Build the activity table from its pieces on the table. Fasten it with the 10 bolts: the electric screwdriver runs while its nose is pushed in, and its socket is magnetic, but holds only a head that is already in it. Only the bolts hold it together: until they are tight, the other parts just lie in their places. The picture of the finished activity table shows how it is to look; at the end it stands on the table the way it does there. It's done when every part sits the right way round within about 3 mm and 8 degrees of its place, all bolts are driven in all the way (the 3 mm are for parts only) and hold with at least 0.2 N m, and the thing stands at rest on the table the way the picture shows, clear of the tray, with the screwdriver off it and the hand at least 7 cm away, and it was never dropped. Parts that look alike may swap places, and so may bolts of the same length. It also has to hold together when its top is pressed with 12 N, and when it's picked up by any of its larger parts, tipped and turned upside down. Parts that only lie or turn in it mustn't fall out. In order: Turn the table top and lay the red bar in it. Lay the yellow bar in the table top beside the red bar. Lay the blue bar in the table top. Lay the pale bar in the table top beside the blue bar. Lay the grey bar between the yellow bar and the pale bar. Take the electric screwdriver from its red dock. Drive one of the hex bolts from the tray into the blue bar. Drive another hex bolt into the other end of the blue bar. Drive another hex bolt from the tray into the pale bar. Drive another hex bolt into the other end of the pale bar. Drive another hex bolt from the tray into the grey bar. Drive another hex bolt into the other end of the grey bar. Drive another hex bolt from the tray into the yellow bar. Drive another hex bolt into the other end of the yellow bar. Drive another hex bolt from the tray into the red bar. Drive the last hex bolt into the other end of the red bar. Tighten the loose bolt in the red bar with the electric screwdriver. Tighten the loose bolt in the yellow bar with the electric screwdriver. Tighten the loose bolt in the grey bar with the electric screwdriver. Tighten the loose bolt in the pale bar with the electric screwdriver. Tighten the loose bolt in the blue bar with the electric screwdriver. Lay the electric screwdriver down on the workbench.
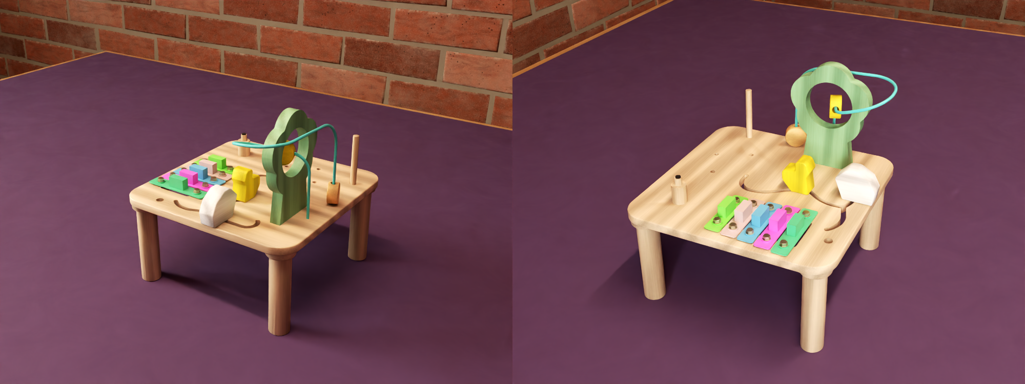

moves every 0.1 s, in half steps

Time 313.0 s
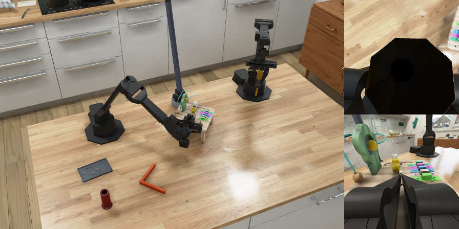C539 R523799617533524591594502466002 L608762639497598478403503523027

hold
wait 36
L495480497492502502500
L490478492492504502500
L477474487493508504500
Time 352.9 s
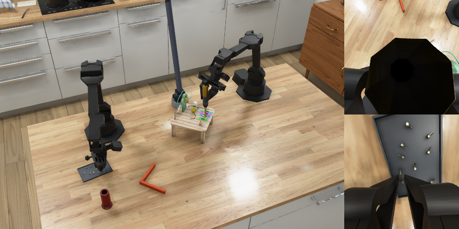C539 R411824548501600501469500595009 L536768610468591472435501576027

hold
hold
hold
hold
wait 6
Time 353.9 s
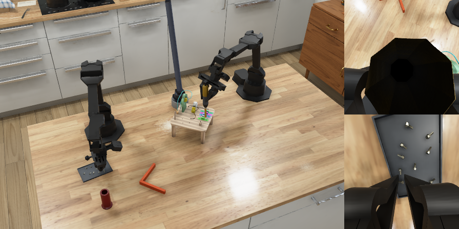C539 R411824548501600501469500595009 L536768610468591472435501576027

hold
hold
hold
hold
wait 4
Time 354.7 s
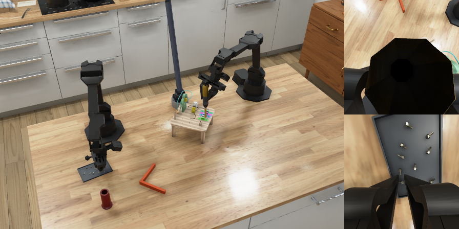C539 R411824548501600501469500595009 L536768610468591472435501576027

hold
hold
hold
hold
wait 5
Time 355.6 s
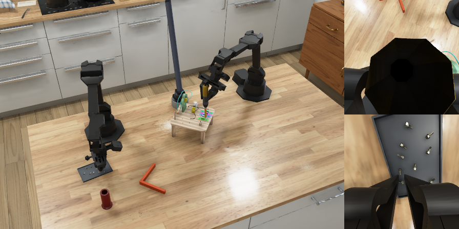C539 R411824548501600501469499595009 L536768610468591472435501576027

hold
hold
hold
hold
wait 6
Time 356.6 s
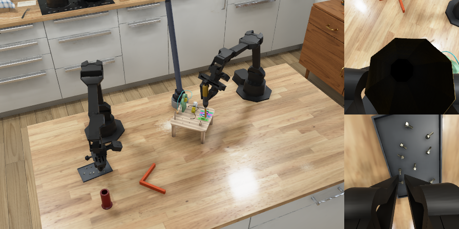C539 R411824548501600501469499595009 L536768610468591472435501576027

hold
hold
hold
hold
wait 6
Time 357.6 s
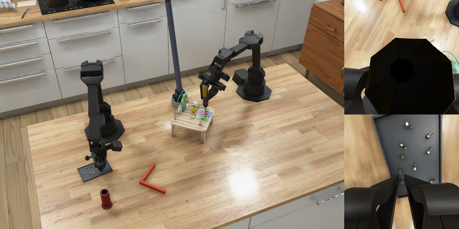C539 R411824548501600501469499595009 L536768610468591472435501576027

hold
hold
hold
hold
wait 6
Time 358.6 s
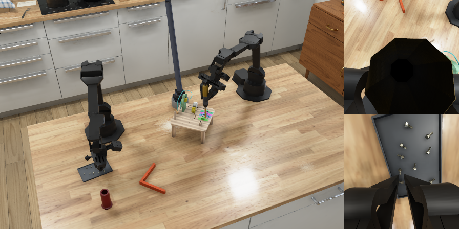C539 R411824548501600501469499595009 L536768610468591472435501576027

hold
hold
hold
hold
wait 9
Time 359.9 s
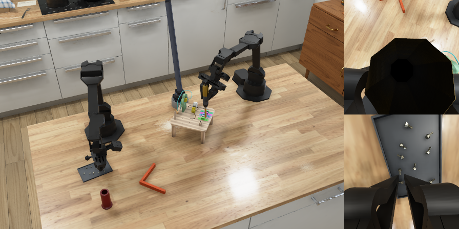C539 R411824548501600501469499595009 L536768610468591472435501576027

hold
hold
hold
hold
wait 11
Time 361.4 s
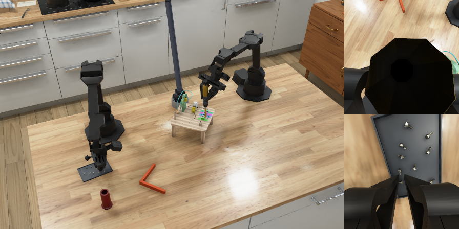C539 R411824548501600501469499595009 L536768610468591472435501576027

hold
hold
hold
hold
L502454502
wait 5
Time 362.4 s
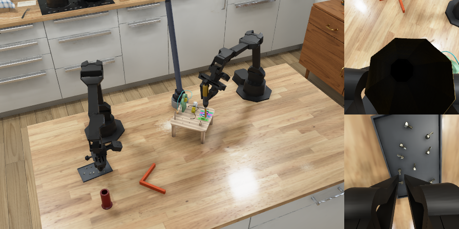C539 R411824548501600501469499595009 L536768610468591472435501576027

hold
hold
hold
hold
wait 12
